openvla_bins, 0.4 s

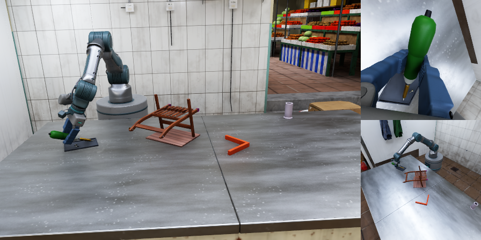R -520 81 1304, -48 82 30, -57 -55 60, 25. Base. Camera 534, -3 -95 -32

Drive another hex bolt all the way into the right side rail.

128 131 129 126 128 127 0 128 128 128
